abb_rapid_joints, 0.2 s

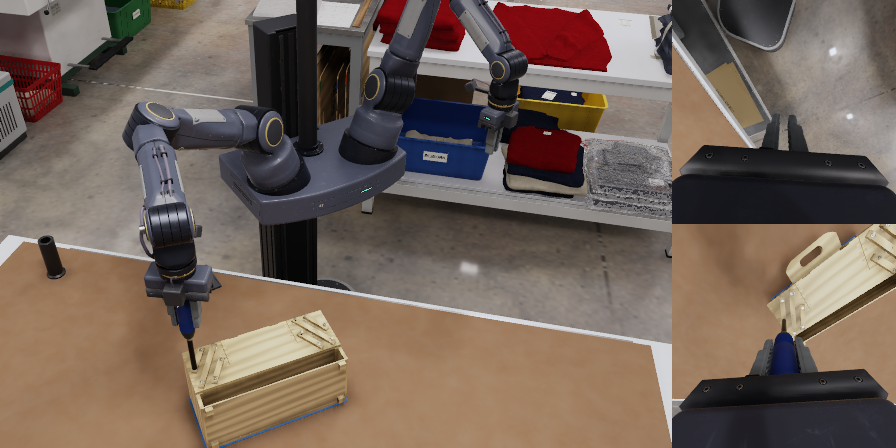R joints 61 47 61 57 -60 89 23, 482 -564 292, 0 0 -100, 62 79 0, 30. L joints -8 3 -23 116 -21 58 11, 344 330 312, 0 -1 -100, -26 97 -1, 11. Torso joints 593. Base. Camera 1339 -799 1186, -66 43 -62, 54 84 2
T_ROB_R: MoveAbsJ [61.3,47.5,60.5,56.9,-59.6,88.8,23.4], vmax, fine, tool0;
T_ROB_R: g_MoveTo 29.7;
T_ROB_L: MoveAbsJ [-7.9,3.2,-22.8,115.9,-21.1,57.8,11.2], vmax, fine, tool0;
T_ROB_L: g_MoveTo 11.1;
Set_torso [592.5];
Set_base [0.0,0.0,0.0];

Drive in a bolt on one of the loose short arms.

T_ROB_R: MoveAbsJ [61.4,47.9,60.4,57.2,-59.6,88.3,23.4], vmax, fine, tool0;
T_ROB_R: g_MoveTo 0.4;
T_ROB_L: MoveAbsJ [-8.0,3.2,-22.7,115.9,-21.1,57.8,11.3], vmax, fine, tool0;
